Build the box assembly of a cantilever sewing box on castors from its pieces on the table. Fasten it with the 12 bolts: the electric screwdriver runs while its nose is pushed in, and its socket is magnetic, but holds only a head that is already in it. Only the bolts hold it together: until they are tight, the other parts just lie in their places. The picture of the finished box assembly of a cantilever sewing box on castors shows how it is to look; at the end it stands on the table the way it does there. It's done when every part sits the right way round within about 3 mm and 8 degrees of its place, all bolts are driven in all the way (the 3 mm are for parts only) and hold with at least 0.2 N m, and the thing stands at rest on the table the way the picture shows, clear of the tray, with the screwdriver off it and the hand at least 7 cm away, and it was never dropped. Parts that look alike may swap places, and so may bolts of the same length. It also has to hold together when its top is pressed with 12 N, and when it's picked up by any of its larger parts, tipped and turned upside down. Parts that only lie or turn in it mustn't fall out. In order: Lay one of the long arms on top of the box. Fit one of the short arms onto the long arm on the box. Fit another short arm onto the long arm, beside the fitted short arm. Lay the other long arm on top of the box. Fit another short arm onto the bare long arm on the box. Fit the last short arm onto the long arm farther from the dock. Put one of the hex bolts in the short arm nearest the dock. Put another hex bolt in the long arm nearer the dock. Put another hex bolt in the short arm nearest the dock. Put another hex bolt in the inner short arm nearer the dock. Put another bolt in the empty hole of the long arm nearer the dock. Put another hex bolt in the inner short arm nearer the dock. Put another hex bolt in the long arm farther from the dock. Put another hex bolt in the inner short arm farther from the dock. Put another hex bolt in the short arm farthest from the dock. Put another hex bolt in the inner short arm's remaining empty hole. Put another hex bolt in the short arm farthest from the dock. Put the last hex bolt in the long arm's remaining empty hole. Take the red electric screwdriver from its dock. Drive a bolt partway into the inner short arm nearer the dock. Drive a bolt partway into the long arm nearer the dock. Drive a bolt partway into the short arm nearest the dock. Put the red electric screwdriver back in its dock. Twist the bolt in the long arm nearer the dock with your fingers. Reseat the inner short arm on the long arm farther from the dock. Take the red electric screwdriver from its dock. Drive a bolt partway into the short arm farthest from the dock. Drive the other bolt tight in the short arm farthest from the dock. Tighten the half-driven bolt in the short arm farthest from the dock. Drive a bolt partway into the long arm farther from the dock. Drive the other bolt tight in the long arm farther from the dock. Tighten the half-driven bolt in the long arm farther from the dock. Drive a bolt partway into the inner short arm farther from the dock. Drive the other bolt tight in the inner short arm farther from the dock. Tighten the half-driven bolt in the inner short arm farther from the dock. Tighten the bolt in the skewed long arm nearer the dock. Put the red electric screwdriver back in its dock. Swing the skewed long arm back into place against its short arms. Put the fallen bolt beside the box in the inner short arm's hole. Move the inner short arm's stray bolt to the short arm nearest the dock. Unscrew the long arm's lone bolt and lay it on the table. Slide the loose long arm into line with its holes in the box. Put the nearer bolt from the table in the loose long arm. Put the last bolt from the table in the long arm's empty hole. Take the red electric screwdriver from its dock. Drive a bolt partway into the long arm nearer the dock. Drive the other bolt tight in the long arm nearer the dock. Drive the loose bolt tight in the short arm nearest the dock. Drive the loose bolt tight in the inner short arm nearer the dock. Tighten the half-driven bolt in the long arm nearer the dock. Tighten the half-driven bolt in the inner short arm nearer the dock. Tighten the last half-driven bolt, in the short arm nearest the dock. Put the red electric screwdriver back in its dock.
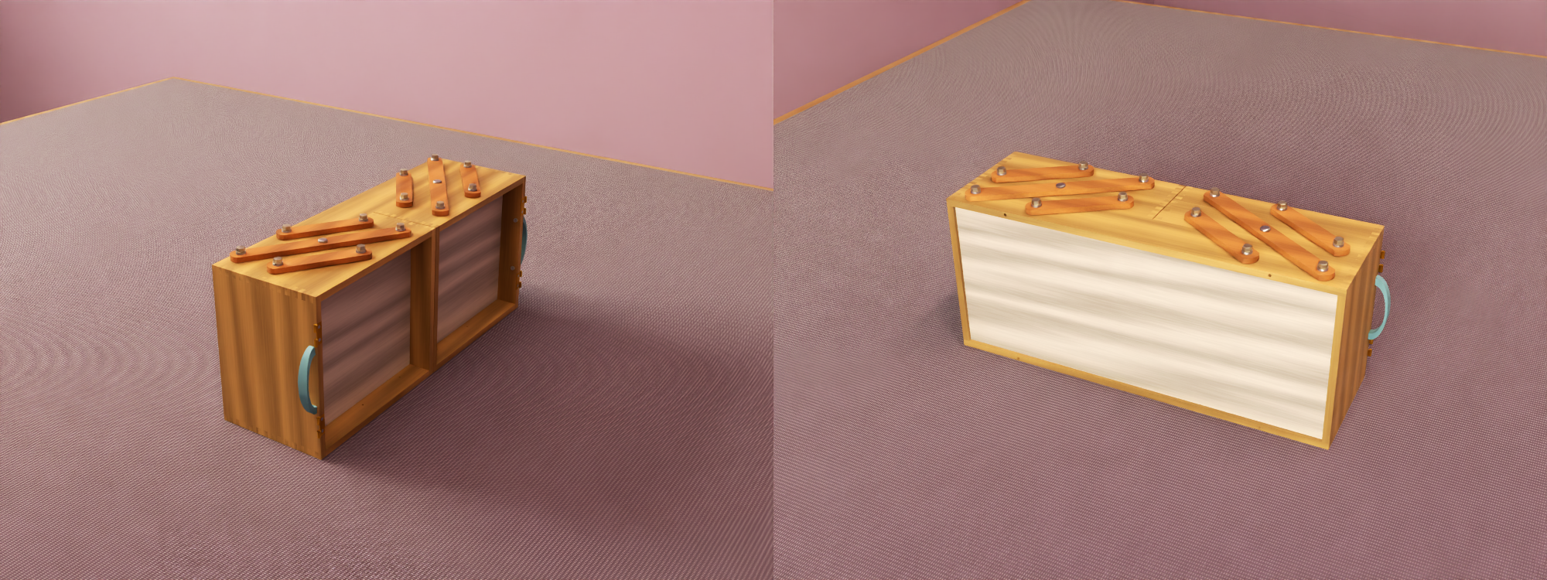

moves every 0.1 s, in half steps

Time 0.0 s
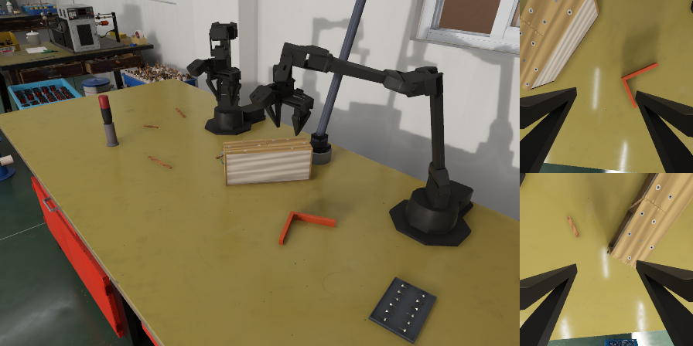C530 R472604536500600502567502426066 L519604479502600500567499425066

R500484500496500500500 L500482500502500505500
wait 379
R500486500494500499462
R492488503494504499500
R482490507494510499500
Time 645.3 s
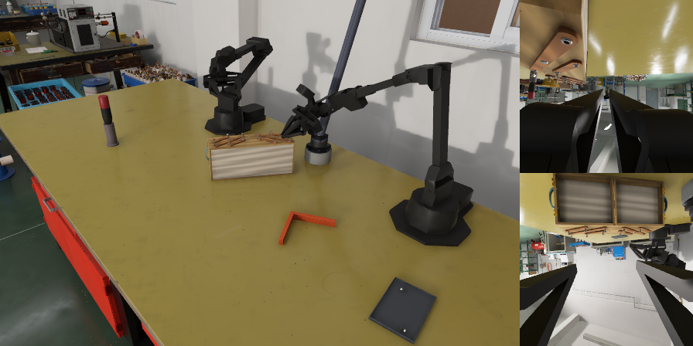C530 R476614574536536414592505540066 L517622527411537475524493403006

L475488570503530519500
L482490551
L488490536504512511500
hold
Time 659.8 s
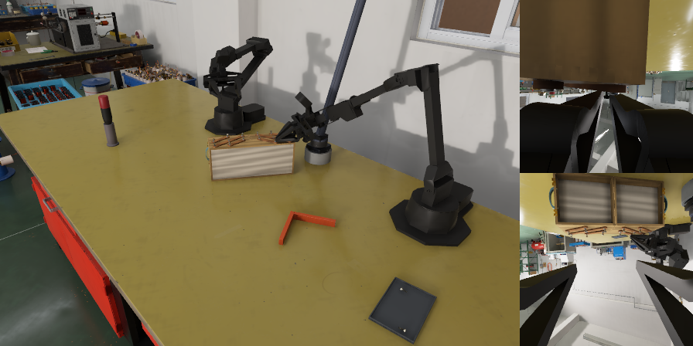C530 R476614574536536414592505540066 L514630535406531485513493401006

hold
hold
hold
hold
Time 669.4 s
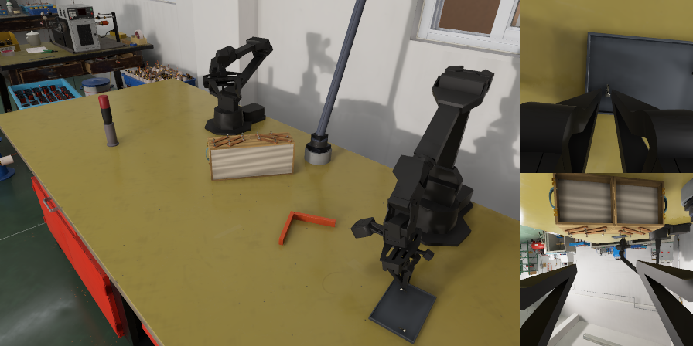C530 R476614574536536414592505540066 L584661396519596480430499429011

L495516502500498500500
L497516503
L497512503
L495508502
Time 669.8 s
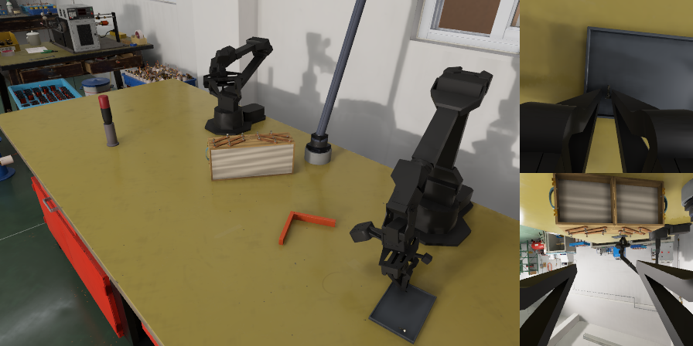C530 R476614574536536414592505540066 L584664397520596481431500428011

hold
hold
hold
L497500501500500500496
hold
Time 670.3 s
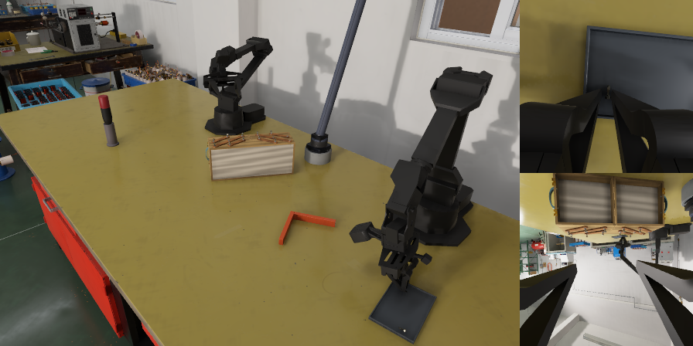C530 R476614574536536414592505540066 L584664397520596480431500428007

hold
L497500501500500500497
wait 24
L496494500499500502500
L491484496497502503500
L489474495496502505500
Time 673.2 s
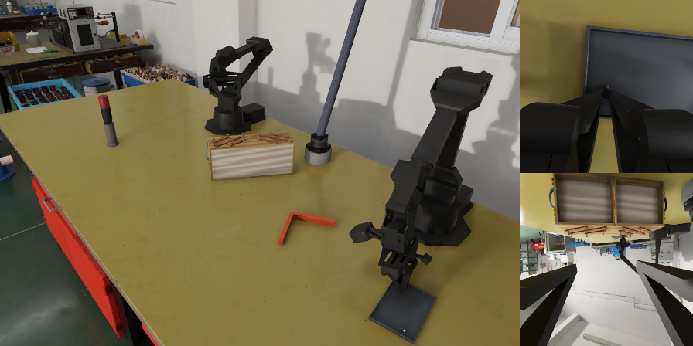C530 R476614574536536414592505540066 L584664396520596480430500428006

L486462496
L481454503497504507500
L474452515500506511500
L463452534503508517500
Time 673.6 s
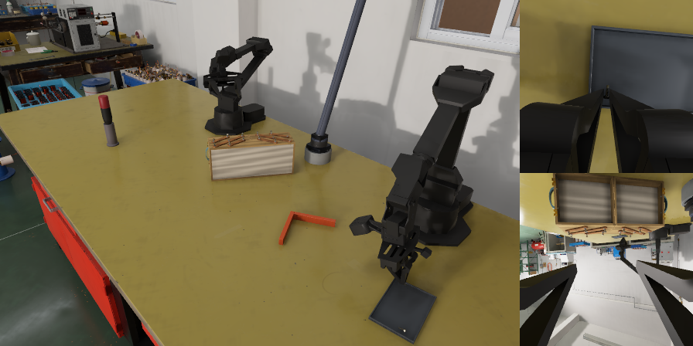C530 R476614574536536414592505540066 L583660399518597481429500429006

L450452552508510521500
L439454573512514527500
L430458594517516531500
L426462607521518536500
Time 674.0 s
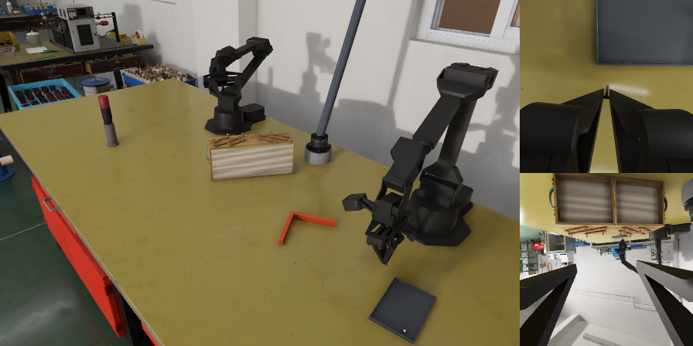C530 R476614574536536414592505540066 L575655408506599487426496433006

L427462614523518537500
L430460618523518537500
L432460623523518537500
L432458627524518535500
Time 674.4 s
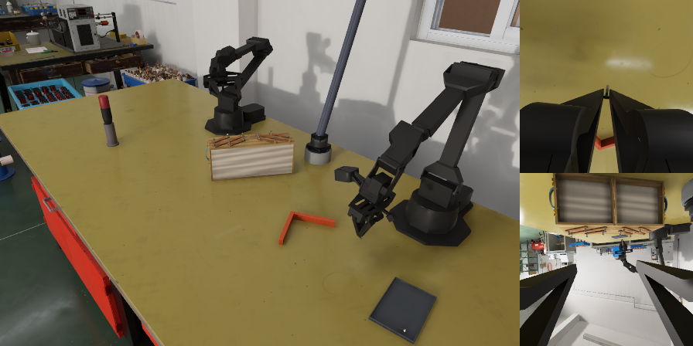C530 R476614574536536414592505540066 L563649428485599502420489441006

L435458631526516536500
L437456632527516534500
L440454631527516534500
L441454632527516532500
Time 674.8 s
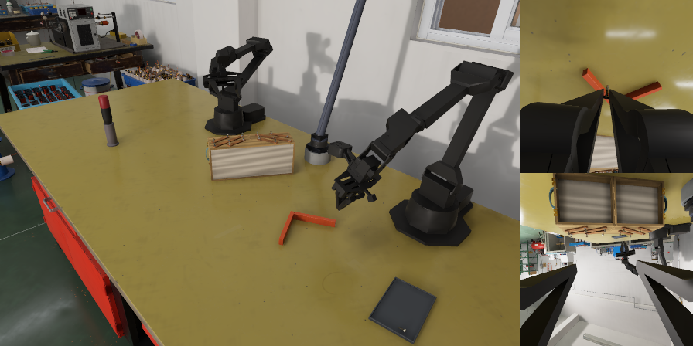C530 R476614574536536414592505540066 L554644449470594518418484446006

L441452632527514532500
L441452632528514530500
L441454633528514530500
L440456635529514528500
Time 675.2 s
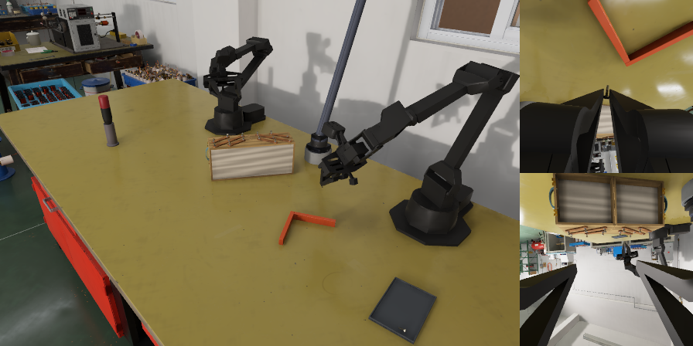C530 R476614574536536414592505540066 L545638469459584535416480449006

L443456639532512527500
L446458640532512525500
L448454641533510524500
L450452642532510521500
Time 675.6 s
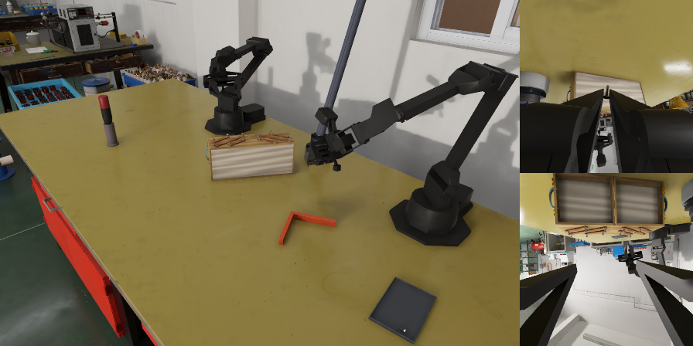C530 R476614574536536414592505540066 L539634488453574549415479452006

L455452644533508519500
L459454646534508517500
L461456647534508513500
L463456648535506511500
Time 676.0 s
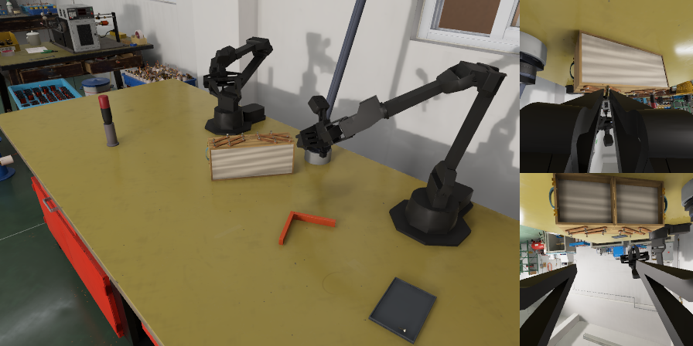C530 R476614574536536414592505540066 L533629513452559565414481453006

L467456647533506508500
L472460641532504506500
L479468626529504504500
L485478603525504502500
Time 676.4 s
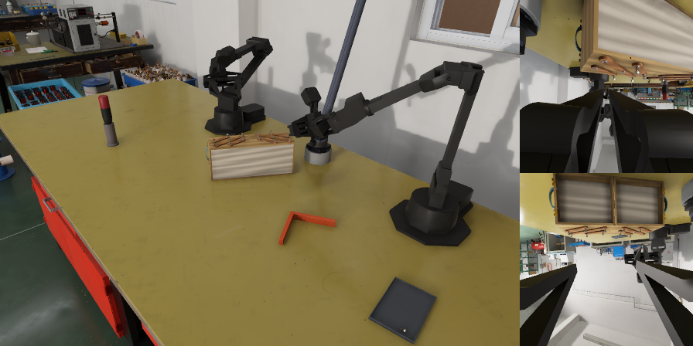C530 R476614574536536414592505540066 L530627532453549573413486453006

L490492577520502500500
L492498553515502500500
L493498534
L492492523
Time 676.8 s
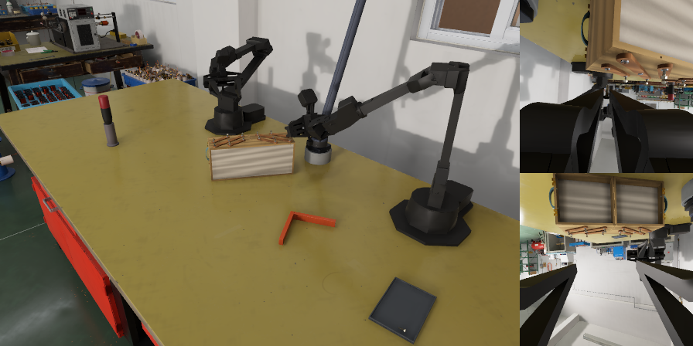C530 R476614574536536414592505540066 L529629542454544577412491453006

L493486516506502505500
hold
hold
hold
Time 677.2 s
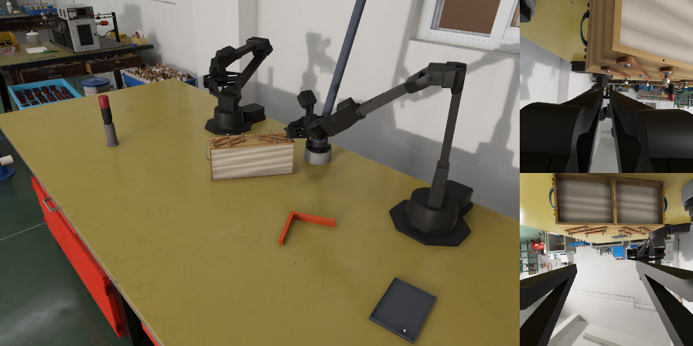C530 R476614574536536414592505540066 L529630542454543578412491453006

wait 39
L495482506
L493484506506500501500
L493488506505500498500
L494494504507498494500
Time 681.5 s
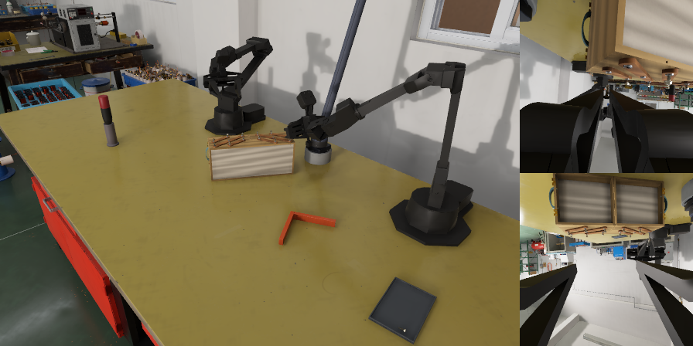C530 R476614574536536414592505540066 L529631543455543578412493453006

L495498502
L496500500506500496500
L496502498
L497504497
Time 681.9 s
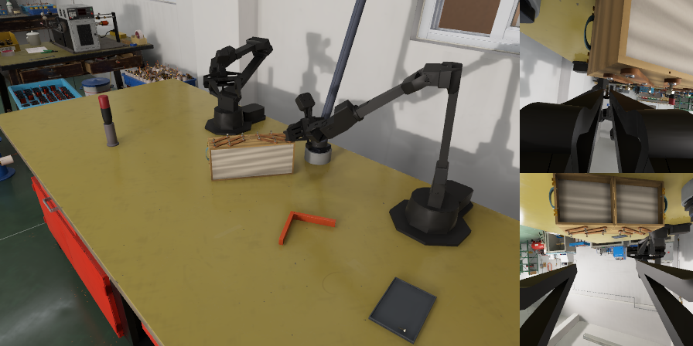C530 R476614574536536414592505540066 L529632543457543579412496454006

L497504497
L499504497
L499502497
hold
